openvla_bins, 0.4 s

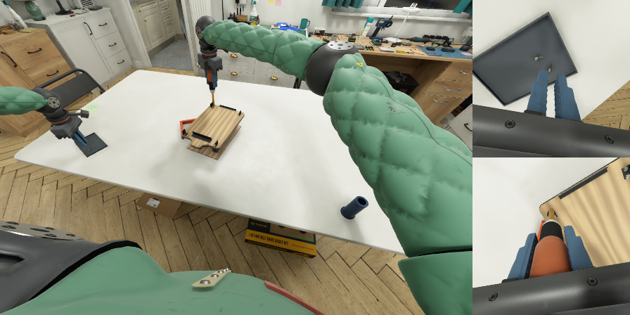R -116 -355 814, -2 62 78, 73 55 -41, 34. L -695 -68 774, -1 65 76, 15 75 -64, 11. Camera 605, 0 -65 -76

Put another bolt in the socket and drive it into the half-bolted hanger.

128 125 124 127 130 132 0 128 128 128 128 128 128 25
